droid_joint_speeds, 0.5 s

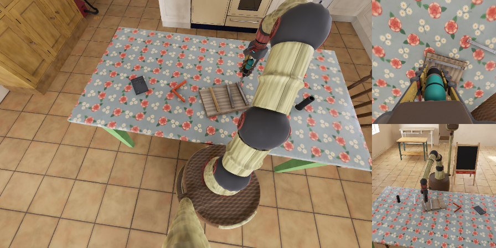R joints 38 25 24 75 0 58 40, 547 -397 932, -2 2 -100, -98 -22 1, 34. Torso joints 155. Base. Camera 34 168 1623, 38 -13 -92, -31 -95 0

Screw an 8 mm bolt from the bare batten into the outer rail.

[0.00, 0.00, 0.00, 0.00, 0.00, 0.00, 0.00, 1.00, 0.000, 0.000, 0.000, 0.000]
